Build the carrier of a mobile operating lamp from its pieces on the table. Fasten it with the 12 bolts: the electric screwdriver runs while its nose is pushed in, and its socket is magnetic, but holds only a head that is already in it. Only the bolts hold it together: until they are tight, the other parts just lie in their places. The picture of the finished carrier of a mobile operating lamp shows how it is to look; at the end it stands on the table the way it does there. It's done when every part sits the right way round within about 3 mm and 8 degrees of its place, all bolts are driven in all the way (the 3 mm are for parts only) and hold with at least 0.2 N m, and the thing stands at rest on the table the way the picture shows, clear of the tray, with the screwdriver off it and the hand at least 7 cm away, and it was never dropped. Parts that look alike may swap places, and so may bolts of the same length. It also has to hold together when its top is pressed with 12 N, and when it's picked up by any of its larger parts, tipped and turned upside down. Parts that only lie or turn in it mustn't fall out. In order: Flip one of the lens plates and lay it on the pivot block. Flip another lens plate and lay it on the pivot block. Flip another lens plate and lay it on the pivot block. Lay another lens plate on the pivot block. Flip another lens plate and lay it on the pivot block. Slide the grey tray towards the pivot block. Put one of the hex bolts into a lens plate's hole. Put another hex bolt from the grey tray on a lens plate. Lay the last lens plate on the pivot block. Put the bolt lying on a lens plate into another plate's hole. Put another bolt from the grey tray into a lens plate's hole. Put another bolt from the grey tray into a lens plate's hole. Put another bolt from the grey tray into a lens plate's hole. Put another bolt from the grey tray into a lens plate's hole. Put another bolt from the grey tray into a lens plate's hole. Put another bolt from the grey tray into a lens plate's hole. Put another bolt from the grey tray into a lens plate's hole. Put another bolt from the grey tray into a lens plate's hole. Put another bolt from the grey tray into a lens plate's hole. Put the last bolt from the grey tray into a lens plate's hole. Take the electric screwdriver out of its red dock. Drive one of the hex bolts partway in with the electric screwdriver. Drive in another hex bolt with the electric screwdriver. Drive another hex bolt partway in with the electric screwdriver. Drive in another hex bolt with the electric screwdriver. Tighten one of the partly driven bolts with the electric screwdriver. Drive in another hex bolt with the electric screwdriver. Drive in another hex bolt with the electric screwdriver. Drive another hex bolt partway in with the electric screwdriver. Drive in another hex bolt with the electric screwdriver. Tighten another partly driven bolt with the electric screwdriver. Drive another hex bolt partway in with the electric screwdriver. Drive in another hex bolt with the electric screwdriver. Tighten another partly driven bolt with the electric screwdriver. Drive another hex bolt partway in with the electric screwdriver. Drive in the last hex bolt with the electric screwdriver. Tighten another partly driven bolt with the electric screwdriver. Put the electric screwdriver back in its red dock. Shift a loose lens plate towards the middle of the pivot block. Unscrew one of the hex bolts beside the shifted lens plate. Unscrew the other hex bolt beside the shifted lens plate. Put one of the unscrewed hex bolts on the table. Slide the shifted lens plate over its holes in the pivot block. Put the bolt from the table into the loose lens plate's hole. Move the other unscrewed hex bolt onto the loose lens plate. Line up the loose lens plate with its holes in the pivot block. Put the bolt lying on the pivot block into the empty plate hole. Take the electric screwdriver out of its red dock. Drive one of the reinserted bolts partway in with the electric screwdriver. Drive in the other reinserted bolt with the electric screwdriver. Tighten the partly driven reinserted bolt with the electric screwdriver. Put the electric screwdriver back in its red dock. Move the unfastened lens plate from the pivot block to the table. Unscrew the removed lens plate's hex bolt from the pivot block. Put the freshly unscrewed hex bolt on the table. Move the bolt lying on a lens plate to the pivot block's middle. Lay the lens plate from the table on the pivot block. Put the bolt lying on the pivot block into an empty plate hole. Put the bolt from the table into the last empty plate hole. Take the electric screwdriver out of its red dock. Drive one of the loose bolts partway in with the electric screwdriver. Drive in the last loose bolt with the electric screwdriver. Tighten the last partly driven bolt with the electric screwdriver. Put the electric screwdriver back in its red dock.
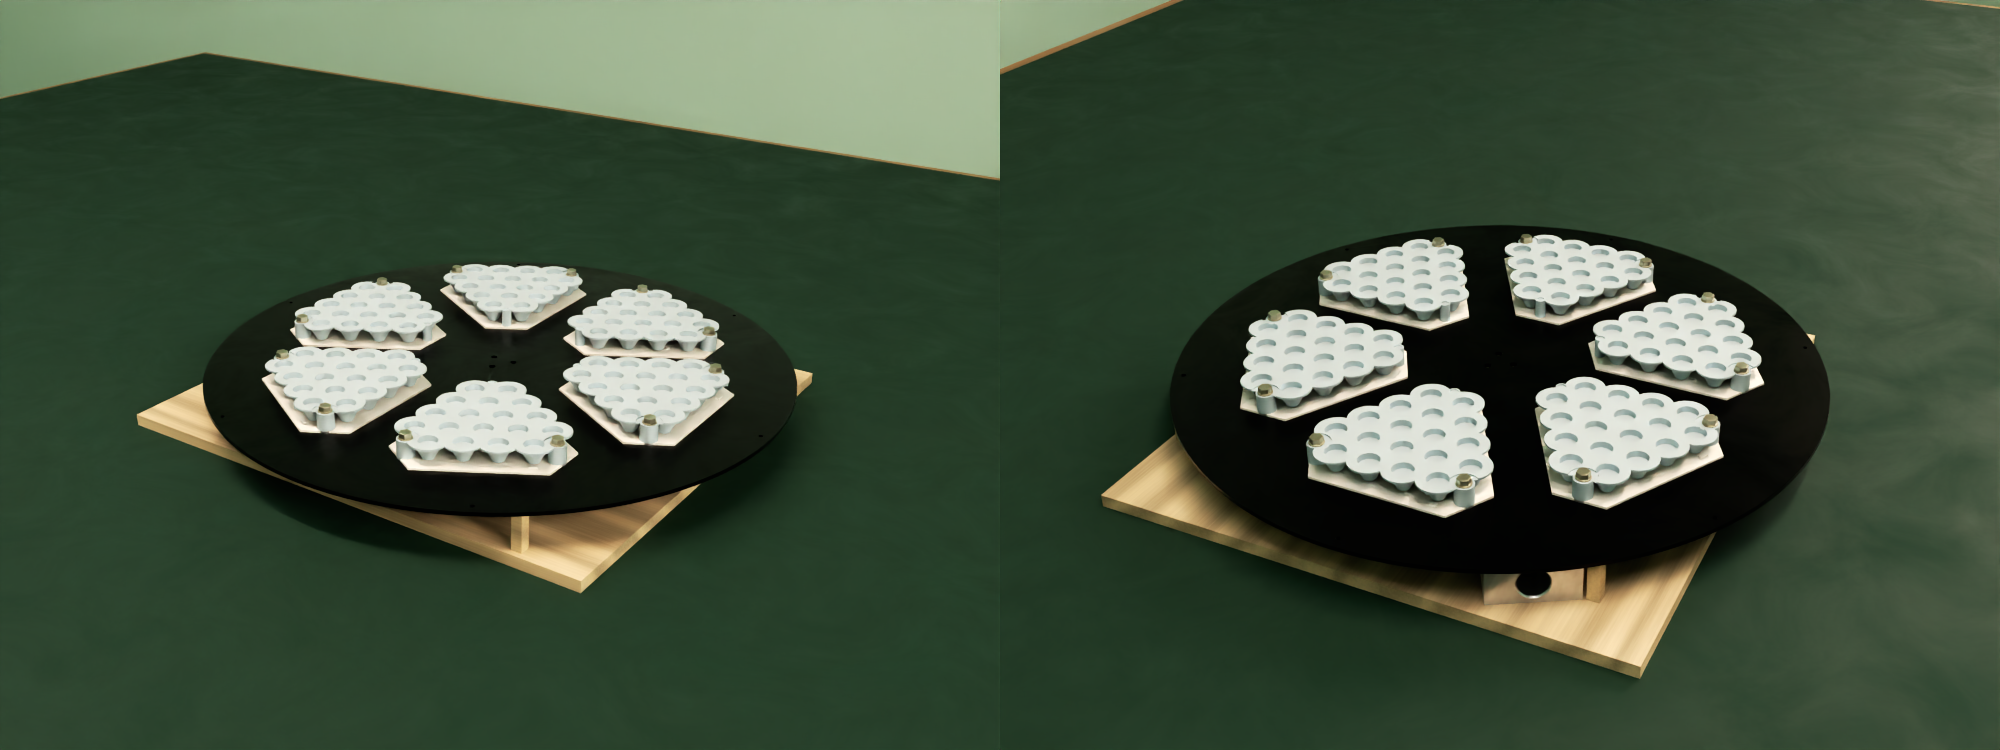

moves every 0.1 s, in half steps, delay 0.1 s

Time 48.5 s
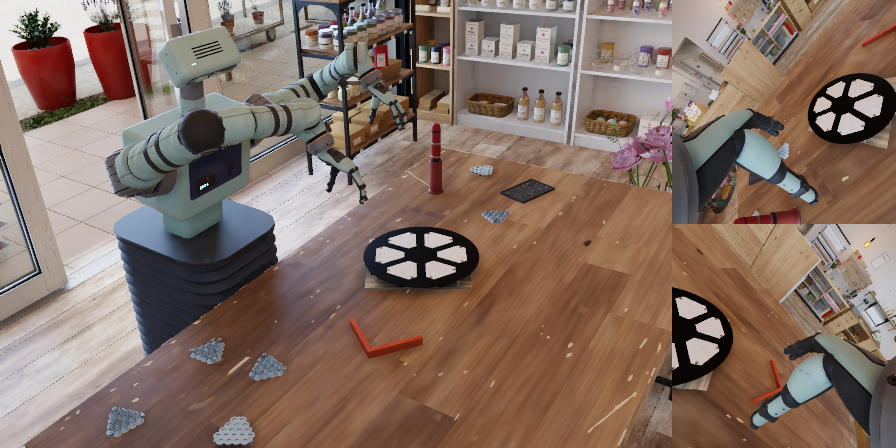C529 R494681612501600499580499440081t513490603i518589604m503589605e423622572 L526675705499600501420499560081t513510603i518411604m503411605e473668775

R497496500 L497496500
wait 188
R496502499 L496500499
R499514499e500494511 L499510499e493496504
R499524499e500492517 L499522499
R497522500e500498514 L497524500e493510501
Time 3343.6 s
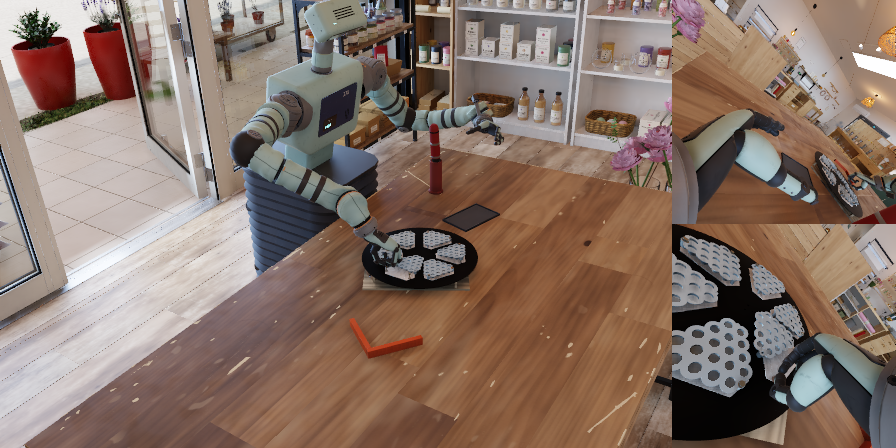C529 R516744628497600501595503470000t515531590i516545592m505537555e434663646 L608717768439503421421490561081t513510603i518412605m504410606e552729854

R497498500500450500500
R497498500501448499500
R499498501501448499500
R499498501501448499500
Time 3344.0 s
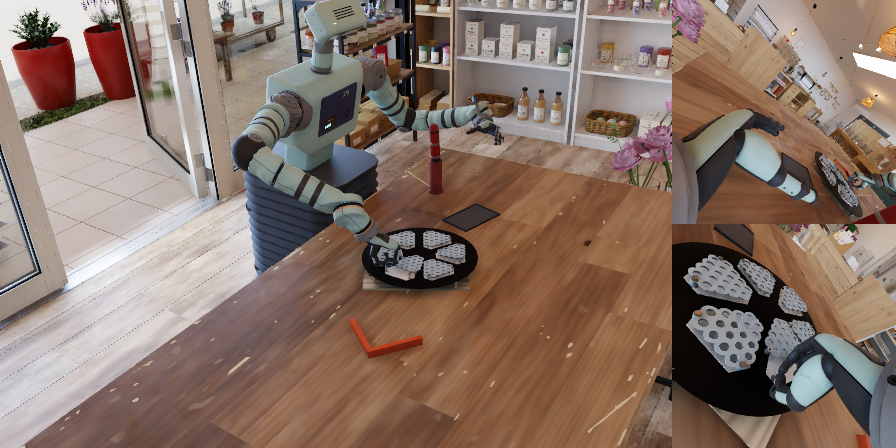C529 R516744628497600500600503508000t515531590i516545592m505537555e435667646 L608717768439503421421490561081t513510603i518412605m504410606e552729854

R497498503501448499500
R497498503500448500500e525524497
R496500501500448500500
R496498501500448500500
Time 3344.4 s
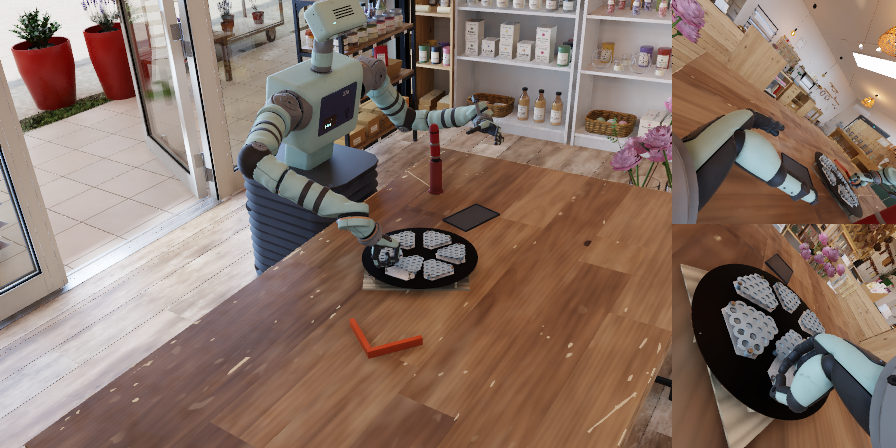C529 R515744627498600499588502547000t515531590i516545592m505537555e439673646 L608717768439503421421490561081t513510603i518412605m504410606e552729853

R497500503500450500500
R499498501500460500500
R499498501500472500500
R497498500499484501500
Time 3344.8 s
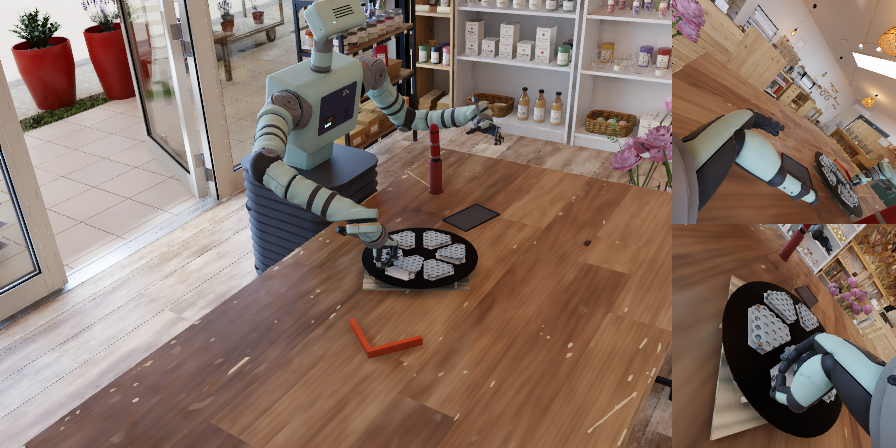C529 R515744627499600499570502572000t515531590i516545592m505537555e445676645 L608717768439503421421490561081t513510603i518412605m504410606e552729853

hold
hold
hold
hold
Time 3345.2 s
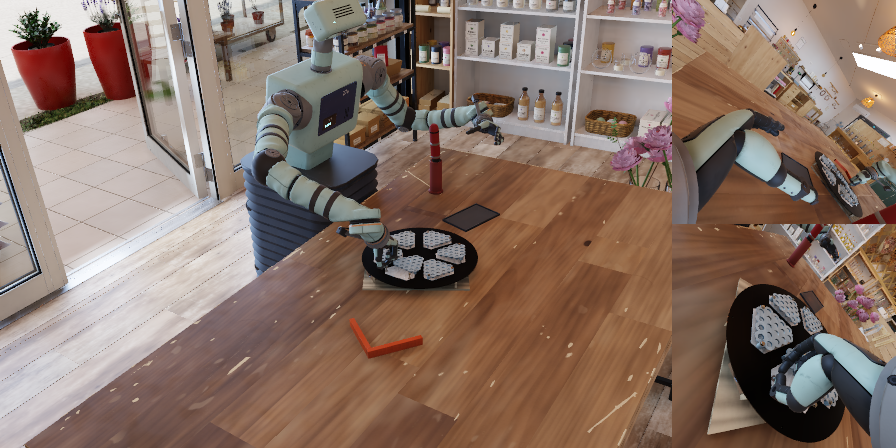C529 R515744627498600498568503573000t515531590i516545592m505537555e446677645 L608717768439503421421490561081t513510603i518412605m504410606e551729853

Ri500497499
Rt500501499i500499499
Rt500499500i500501500
Rt500498500i500501500
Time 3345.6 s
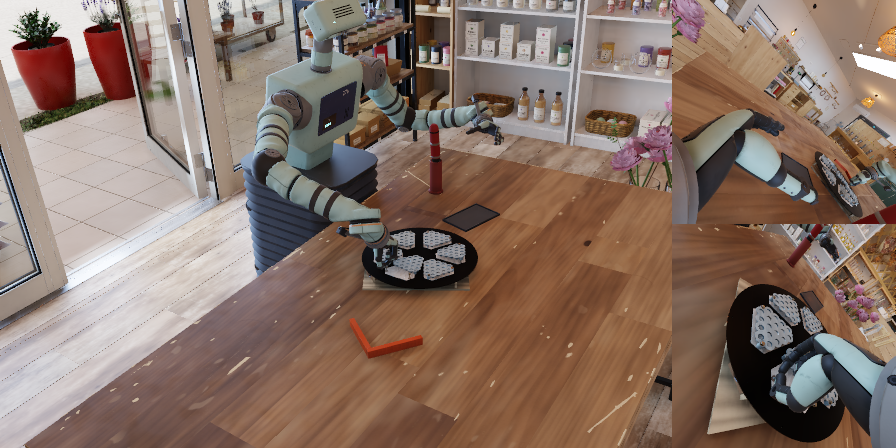C529 R515744627498600498568503573000t515531590i516546592m505537555e446677645 L608717768439503421421490561081t513510603i518412605m504410606e552729853

R499498501t500497500i500502500
Rt500497500i500503500
Rt500495500i500507500m500500501
Ri499508500m500500504
Ri499505500m500500505
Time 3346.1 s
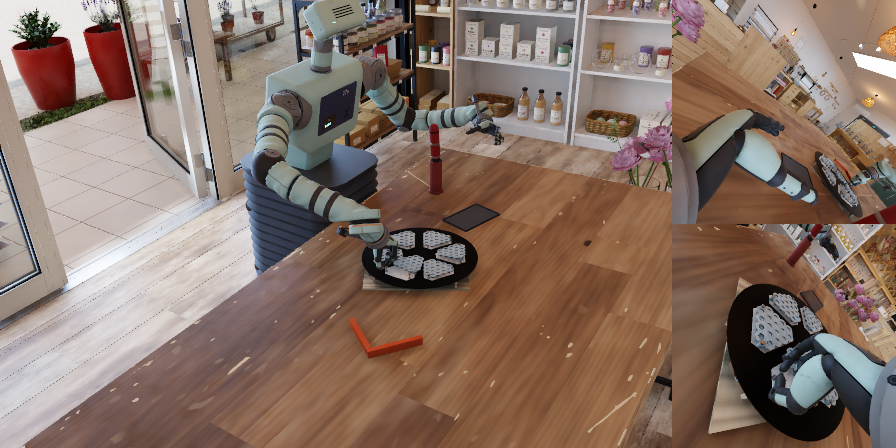C529 R515744627498600498568503573004t515527590i516551592m505537556e445677645 L607717768439503421421490561081t513510603i518412605m504410606e552729853

Rm500500505
hold
Rm500500502
hold
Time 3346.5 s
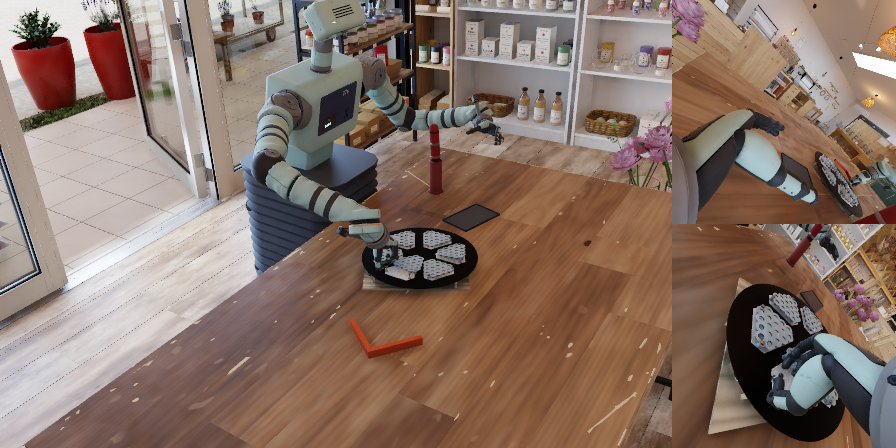C529 R515744627498600498568503573008t515525590i515554592m505537562e445677645 L607717768439503421421490561081t513510603i518412605m504410606e552729853

Rm500500501
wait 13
R499496501500508500500
R499498501500524500500
R499498501500544500500
R497496500500562500500
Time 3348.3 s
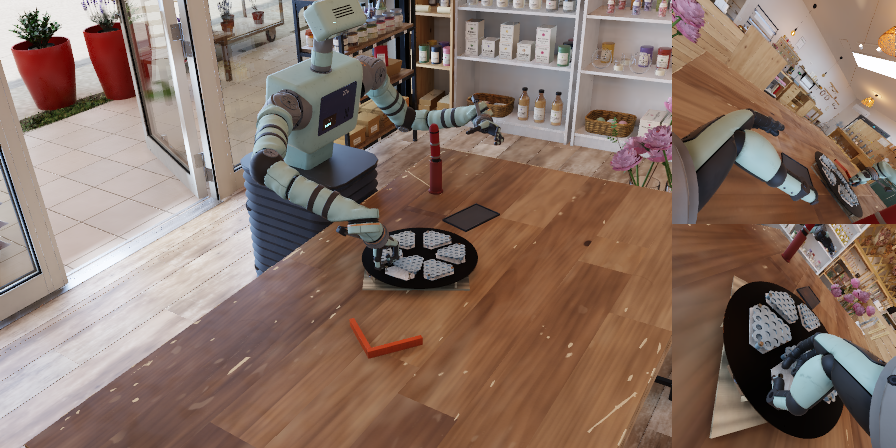C529 R515744627497600498577503564008t515525590i515554592m505537562e442675645 L608717768439503421421490561081t513510603i518412605m504410606e552729853

R497496500500574500500
R497496500500580500500
R499496501499578499500e482456504
R499496501499572499500
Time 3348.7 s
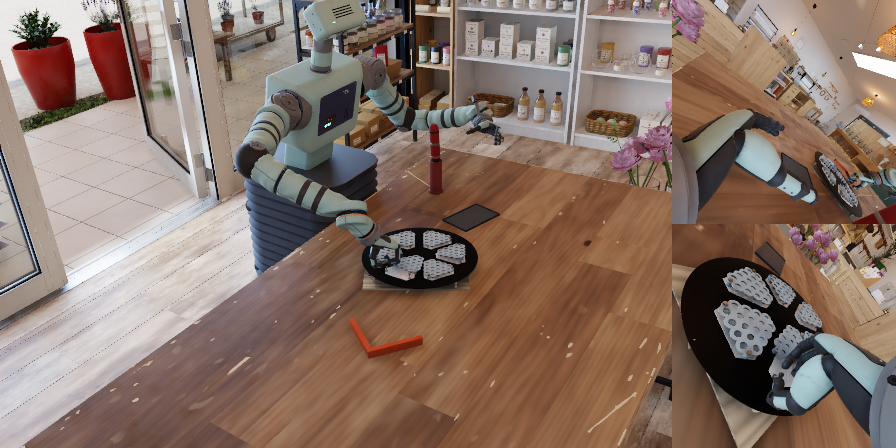C529 R515745628496600500599504512008t515525590i515554592m505537562e434667646 L607717768439503421421490561081t513510603i518412605m504410606e551728853

R497496503500570497500
R497498503501570499500
R500496503500568500500
R500496500497574500500
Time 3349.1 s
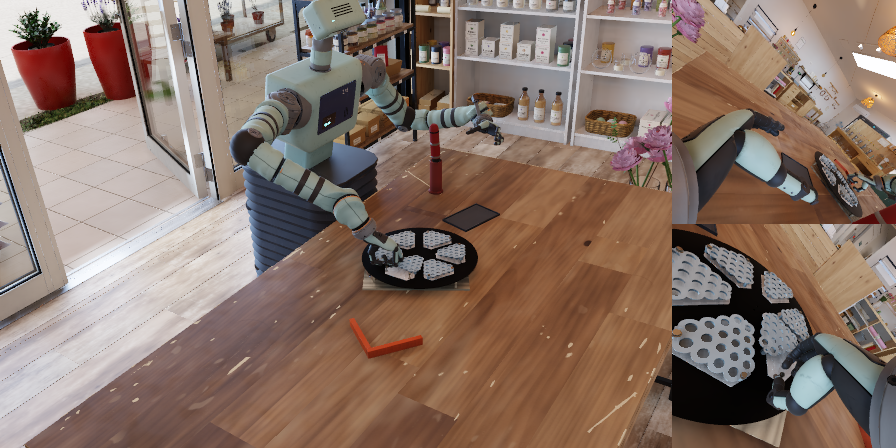C529 R516744629498600503591503460008t515525590i515554592m505537562e434662647 L607717768439503421421490561081t513510603i518412605m504410606e551728853

R499496499499578499500
R499496499499580499500
R499496501499580501500
R499496501499566501500e541510493
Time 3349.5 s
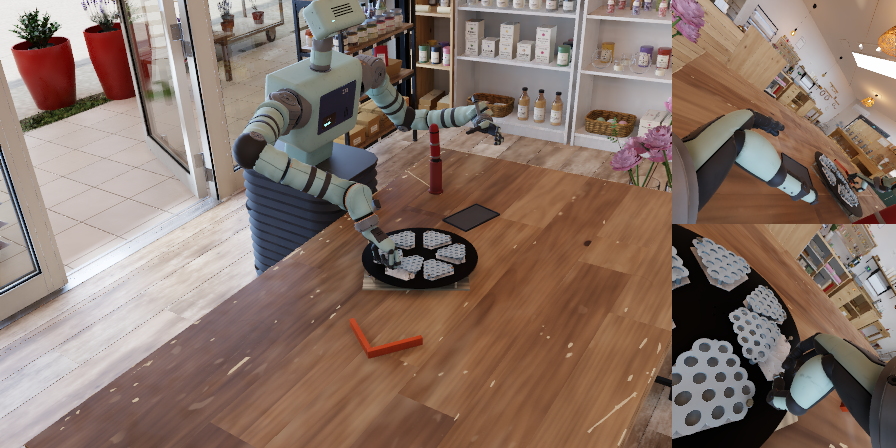C529 R517744628500600503553503415008t515525590i515554592m505537562e438666646 L607717768439503421421490561081t513510603i518412605m504410606e551728853

R500496500499550501500
R500496500499530501500
hold
hold
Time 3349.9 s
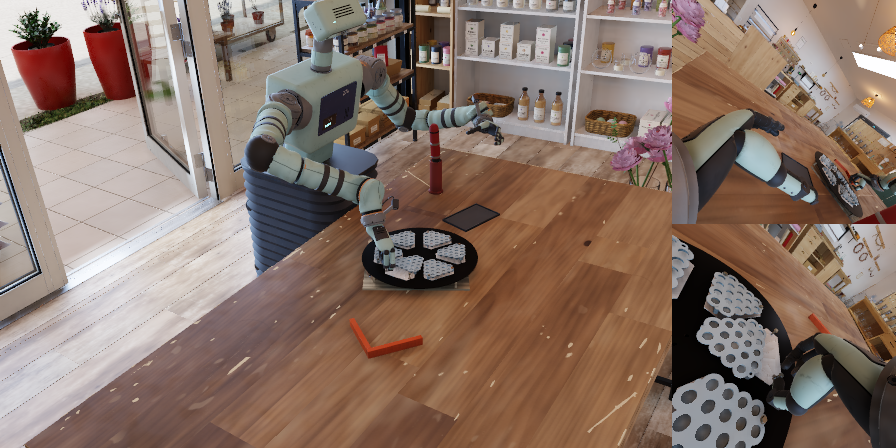C529 R517744628501600503524502403008t515525590i515554592m505537562e443667645 L608717768439503421421490561081t513510603i518412605m504410606e551729853

hold
hold
hold
hold
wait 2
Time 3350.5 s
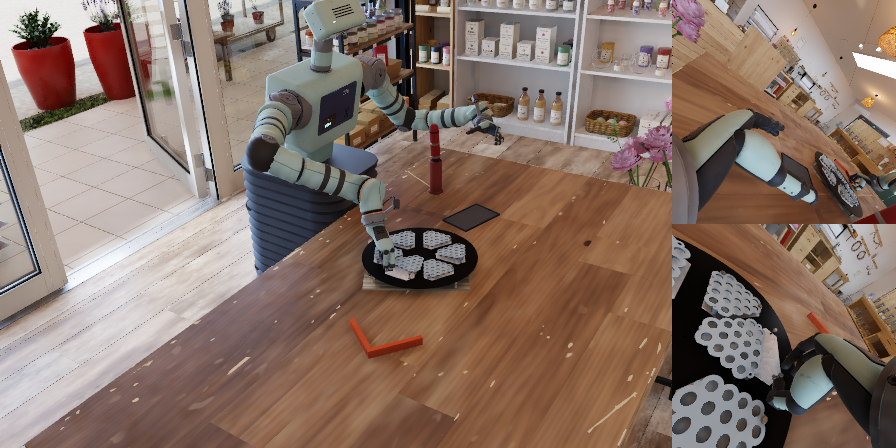C529 R517744628500600503524502403008t515525590i515554592m505537562e443667645 L608717768439503421421490561081t513510603i518412605m504410606e551729853

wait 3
Rt500503501i500496500
Rt500504501i500495500
R497498500t500504500i500494499
Ri501494500
Ri501495500
Rt500502500i501495500
